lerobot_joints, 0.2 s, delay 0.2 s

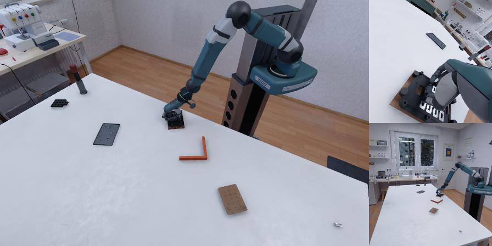R joints 105 54 104 -15 8, -68 -567 13, 8 -3 -100, -36 -93 0, 4, tips 17 33 106, 18 59 108, 6 44 68. Torso joints 641. Base. Camera 660 -846 780, -63 31 -71, 42 91 2
{"j1.pos": 104.6, "j2.pos": 53.9, "j3.pos": 104.0, "j4.pos": -15.2, "j5.pos": 8.0, "grip.pos": 4, "thumb_x.pos": 17.4, "thumb_y.pos": 32.8, "thumb_z.pos": 106.0, "index_x.pos": 18.1, "index_y.pos": 59.3, "index_z.pos": 108.0, "middle_x.pos": 6.2, "middle_y.pos": 44.1, "middle_z.pos": 67.8, "t1.pos": 640.8, "forward.pos": 0.0, "left.pos": 0.0, "turn_left.pos": 0.0}

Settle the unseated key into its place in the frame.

{"j1.pos": 104.8, "j2.pos": 54.2, "j3.pos": 103.8, "j4.pos": -15.3, "j5.pos": 7.8, "grip.pos": 2, "thumb_x.pos": 17.3, "thumb_y.pos": 33.3, "thumb_z.pos": 105.9, "index_x.pos": 18.3, "index_y.pos": 57.3, "index_z.pos": 107.0, "middle_x.pos": 6.2, "middle_y.pos": 44.2, "middle_z.pos": 67.9, "t1.pos": 640.7, "forward.pos": 0.0, "left.pos": 0.0, "turn_left.pos": 0.0}
